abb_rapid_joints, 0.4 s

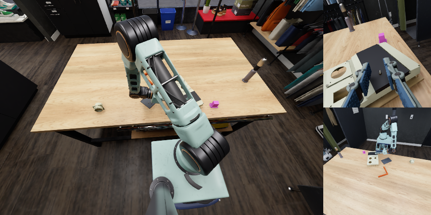R joints -32 54 3 111 -54 81 -11, 387 -20 846, 0 -94 -34, -100 0 1, 31. Torso joints 310. Base. Camera -14 129 1429, 50 -5 -87, -9 -100 0
MoveAbsJ [-32.0,53.8,2.6,111.4,-53.6,80.5,-11.4], vmax, fine, tool0;
g_MoveTo 31.1;
Set_torso [309.7];
Set_base [0.0,0.0,0.0];

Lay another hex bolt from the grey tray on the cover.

MoveAbsJ [-35.0,60.4,1.0,107.1,-53.5,87.1,-9.6], vmax, fine, tool0;
g_MoveTo 35.0;
Set_base [0.0,0.2,0.0];
